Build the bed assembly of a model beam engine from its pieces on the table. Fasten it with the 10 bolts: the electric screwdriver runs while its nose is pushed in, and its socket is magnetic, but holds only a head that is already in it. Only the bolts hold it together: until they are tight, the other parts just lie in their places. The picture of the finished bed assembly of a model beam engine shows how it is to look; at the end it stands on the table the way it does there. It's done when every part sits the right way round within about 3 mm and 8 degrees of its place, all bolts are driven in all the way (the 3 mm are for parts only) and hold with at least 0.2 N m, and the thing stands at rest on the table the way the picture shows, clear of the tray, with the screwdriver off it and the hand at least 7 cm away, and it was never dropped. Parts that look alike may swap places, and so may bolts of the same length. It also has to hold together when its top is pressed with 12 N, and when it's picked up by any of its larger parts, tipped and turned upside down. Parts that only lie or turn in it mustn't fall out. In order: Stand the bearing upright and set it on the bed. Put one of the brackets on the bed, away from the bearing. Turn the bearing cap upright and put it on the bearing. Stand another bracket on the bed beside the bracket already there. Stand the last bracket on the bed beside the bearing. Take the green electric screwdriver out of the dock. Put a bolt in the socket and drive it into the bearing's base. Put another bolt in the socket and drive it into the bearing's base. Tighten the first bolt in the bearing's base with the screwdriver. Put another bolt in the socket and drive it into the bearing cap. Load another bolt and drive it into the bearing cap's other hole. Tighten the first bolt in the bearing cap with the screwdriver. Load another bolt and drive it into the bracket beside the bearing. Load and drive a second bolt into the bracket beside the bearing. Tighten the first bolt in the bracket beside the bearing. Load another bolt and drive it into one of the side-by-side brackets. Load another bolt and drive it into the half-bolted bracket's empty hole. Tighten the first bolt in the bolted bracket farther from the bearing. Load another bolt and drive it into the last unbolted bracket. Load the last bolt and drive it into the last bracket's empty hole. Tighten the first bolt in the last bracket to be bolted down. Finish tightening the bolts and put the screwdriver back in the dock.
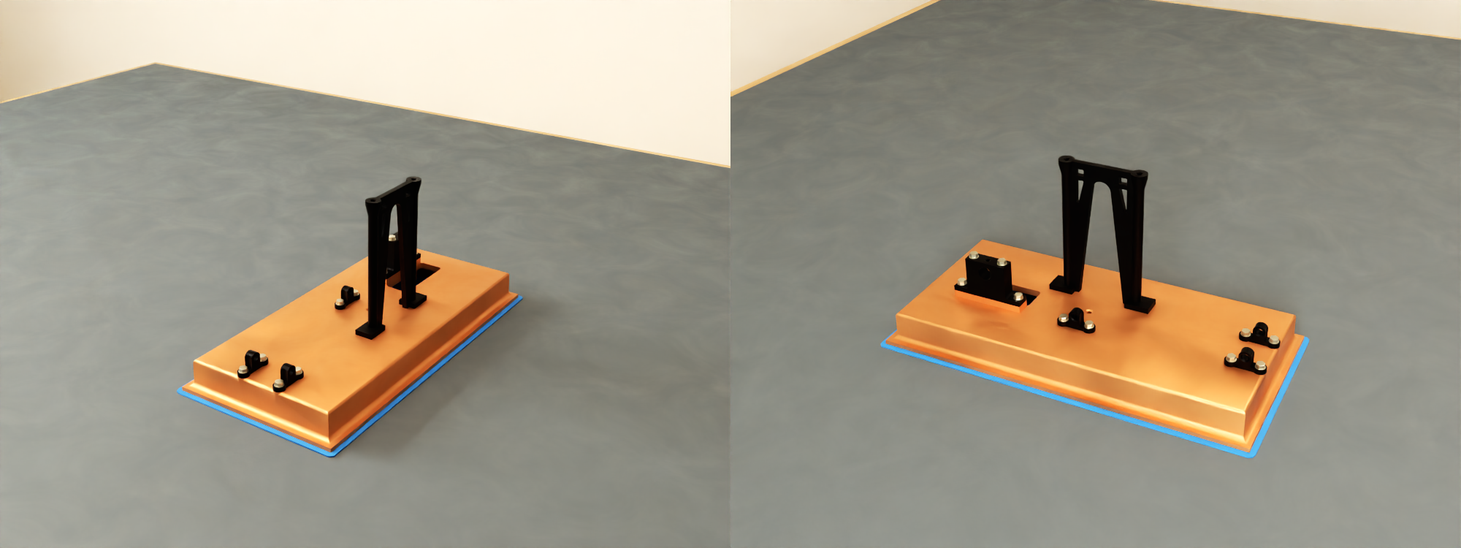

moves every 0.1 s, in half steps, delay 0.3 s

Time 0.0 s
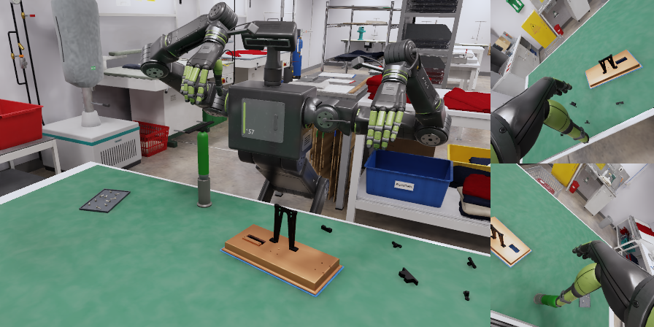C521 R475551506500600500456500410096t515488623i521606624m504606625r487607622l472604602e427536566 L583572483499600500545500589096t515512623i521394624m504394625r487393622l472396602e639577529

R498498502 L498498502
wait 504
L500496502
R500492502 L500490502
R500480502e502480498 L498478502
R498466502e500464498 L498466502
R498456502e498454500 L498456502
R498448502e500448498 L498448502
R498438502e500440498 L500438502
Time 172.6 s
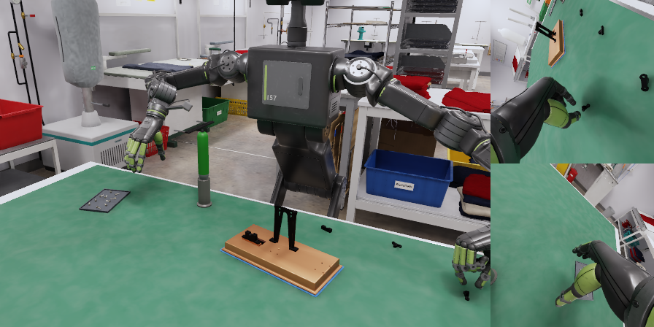C521 R427607525500600500455500411096t515488623i521606624m504606625r487607622l472604602e416564621 L621631418490595470595500469006t515468625i516439625m506456574r490460566l479461560e638569493

L501506504
L499508504
L497508504
L497508504
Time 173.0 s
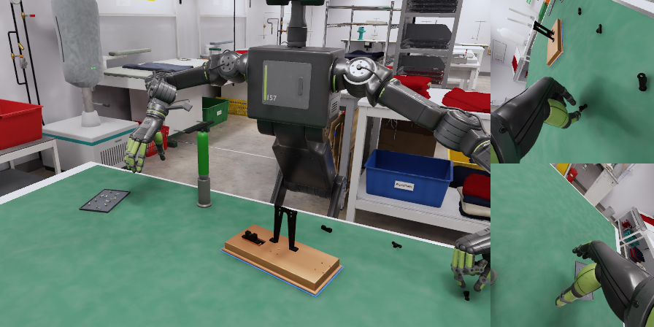C521 R427607525500600500455500411096t515488623i521606624m504606625r487607622l472604602e416564621 L621633419490595470595500469006t515468625i516439625m506456574r490460566l479461560e638569493

L500508502500502500500
L502508502
L502508502
L500510502
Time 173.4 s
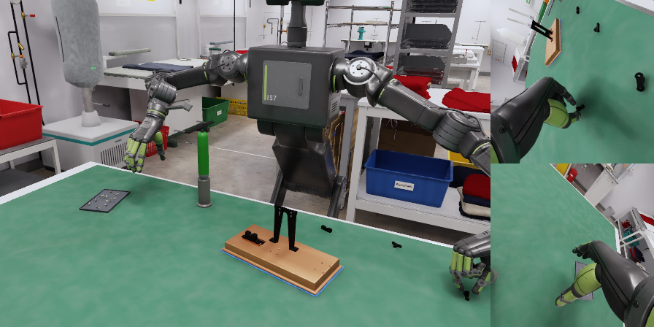C521 R427607525500600500455500411096t515488623i521606624m504606625r487607622l472604602e416564621 L621636419490595470595500469006t515468625i516439625m506456574r490460566l479461560e637570493

L500506502
L500496502
hold
hold
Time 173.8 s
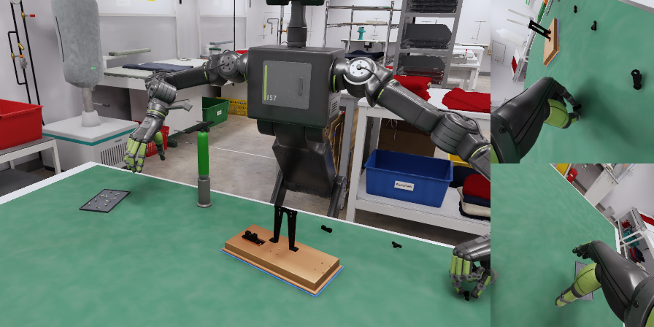C521 R427607525500600500455500411096t515488623i521606624m504606625r487607622l472604602e416564621 L621638419490595470595500468005t515468624i516439625m506456574r490460566l479461560e636571492

hold
hold
hold
L498498502
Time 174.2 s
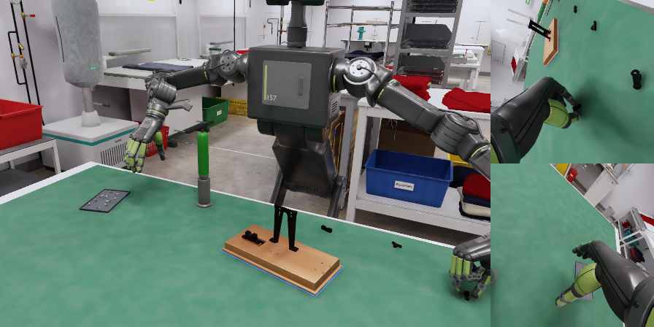C521 R427607525500600500455500411096t515488623i521606624m504606625r487607622l472604602e416564621 L621638419490595470595500468005t515468625i516439625m506456574r490460566l479461560e636571492

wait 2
Lt500494500i500503501
hold
Lt500494500i500504500
Lt500494500i501507500
Lt500495500i501506500
Lt500499499
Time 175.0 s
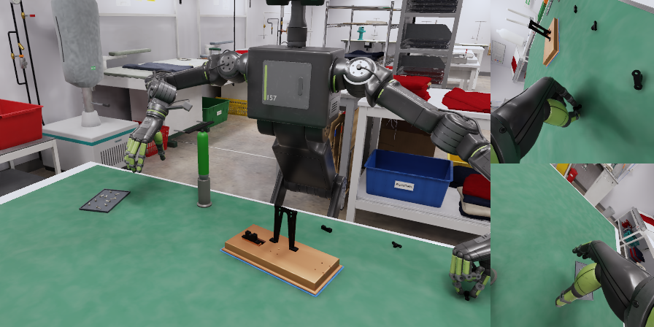C521 R427607525500600500455500411096t515488623i521606624m504606625r487607622l472604602e416564621 L621638419490595470595500468001t515464625i516440626m506456574r490460566l479461560e636571492

Lt501494497i501506497m500500499r500500499l500500499
Lt501493497i501507497m500500497r500500497l500500497
Lt501490497i501508497
Lt501492498m500500497r500500497l501500497
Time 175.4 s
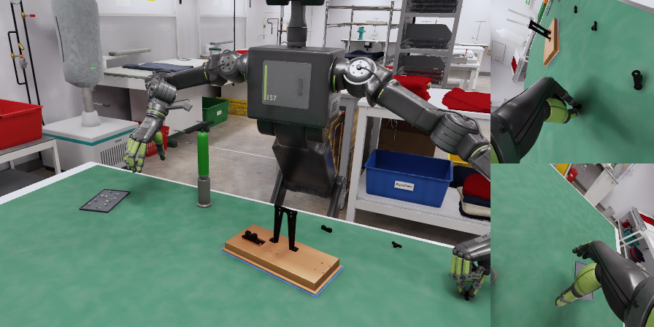C521 R427607526500600500455500411096t515488623i521606624m504606625r487607622l472604602e416564621 L621637419490595470595500468000t515462625i516444627m506456574r490460566l479461560e636571492

Lm500500497r500500497l501499497
Lm500500497
Lm500500497r500500497
Lm500500497r500499498l500499498
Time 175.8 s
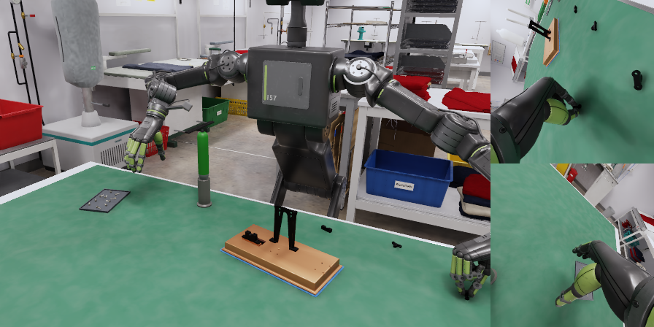C521 R427607525500600500455500411096t515488623i521606624m504606625r487607622l472604602e416564621 L621638419490595470595500468000t515461624i516445626m506456571r490460563l479461557e636571492

hold
Lr500499499
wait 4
L496484501500498500500
L489466502500494500500
L471460505500486500500
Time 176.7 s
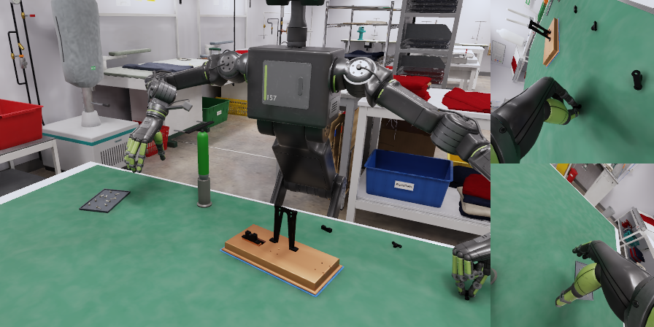C521 R427607525500600500455500411096t515488623i521606624m504606625r487607622l472604602e416564621 L621638419490595470595500468000t515461624i516445626m506456567r490459559l479459553e636571492

L443468512500474500500
L422476514500466500500
L416482513500464502500
L417484511498462502500
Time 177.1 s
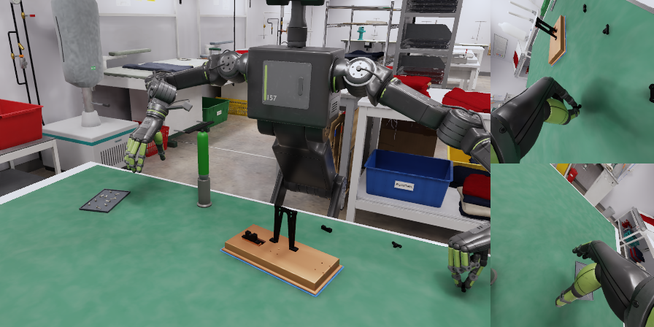C521 R427607525500600500455500411096t515488623i521606624m504606625r487607622l472604602e416564621 L616632420493595470597500476000t515461624i516445626m506456567r490459559l479459553e641569496

L419486512498462500500
L418486514500464500500
L418488514500464502500
L419486512500464502500
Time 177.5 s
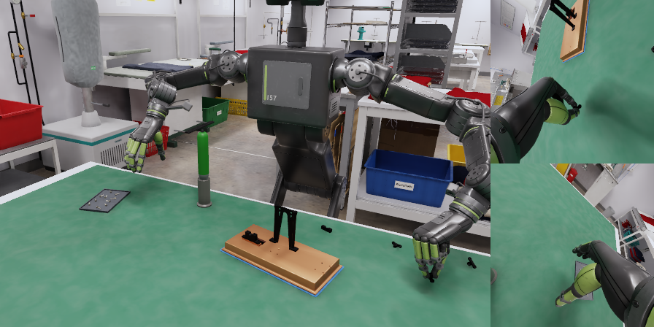C521 R427607526500600500455500411096t515488623i521606624m504606625r487607622l472604602e416564621 L596628423503595469600499508000t515461624i516445626m506456567r490459559l479459553e649562502

L421484510500464502500
L421484510500464502500
L419486510500462500500
L421488508500462500500e455542469
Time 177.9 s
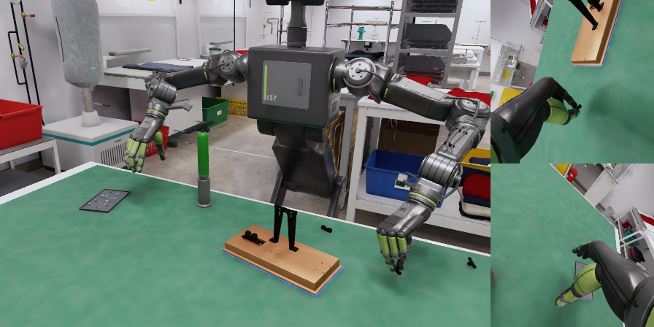C521 R427607526500600500455500411096t515488623i521606624m504606625r487607622l472604602e416564621 L581626426510595471595500530000t515461624i516445626m506456567r490459559l479459553e648563501

L424486506498462500500
L423486508498464500500
L421490508500464500500
L425492509500464500500
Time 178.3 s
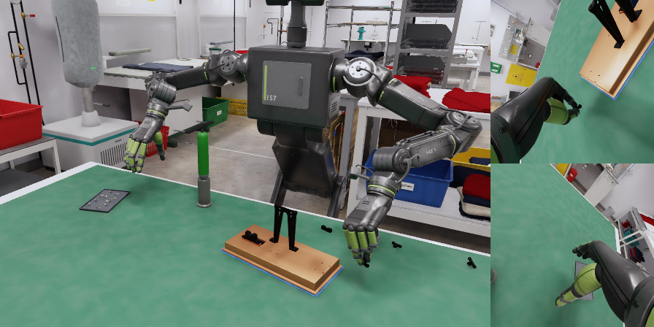C521 R427607525500600500455500411096t515488623i521606624m504606625r487607622l472604602e416565621 L561623428518595476581500559000t515461624i516445626m506456567r490459559l479459553e637573493

L433496510498468500500
L456508508498478500500
L481520505500490500500
L498520502
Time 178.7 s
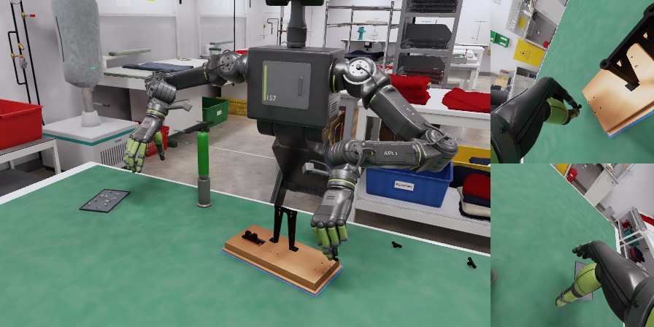C521 R427607525500600500455500411096t515488623i521606624m504606625r487607622l472604602e416564621 L545622430524595481563500578000t515461624i516445626m506456567r490459559l479459553e619584487

hold
hold
hold
hold
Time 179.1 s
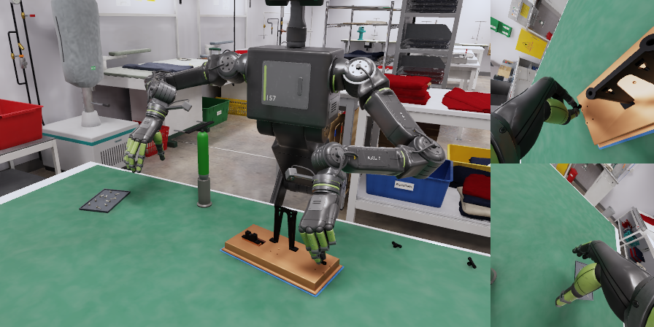C521 R427607526500600500455500411096t515488623i521606624m504606625r487607622l472604602e416564621 L542625431525595482559499581000t515461624i516445626m506456567r490459559l479459553e616586487

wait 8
L500504502
L498510502498500500500
L498514502
L500518502
L502516502
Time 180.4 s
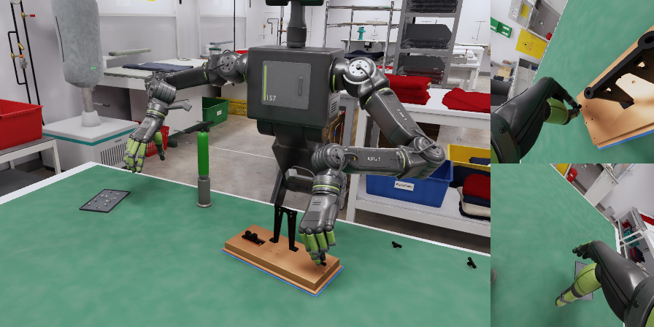C521 R427607526500600500455500411096t515488623i521606624m504606625r487607622l472604602e416564621 L542627431525595482559500580000t515461624i516445626m506456567r490459559l479459553e615587488

L502510502498500498500
L502504502
L502502502
L502502500
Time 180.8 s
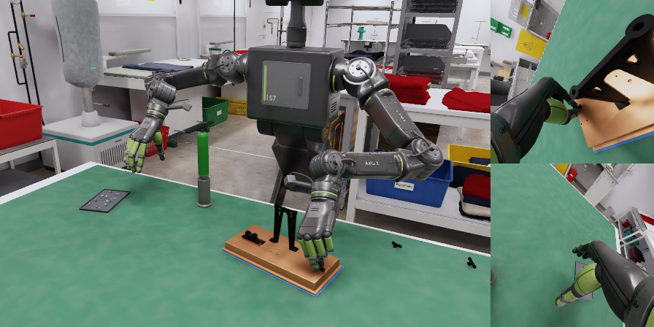C521 R427607526500600500455500411096t515488623i521606624m504606625r487607622l472604602e416564621 L542630431525595481559500580000t515461624i516445626m506456567r490459559l479459553e615588488

hold
hold
hold
hold
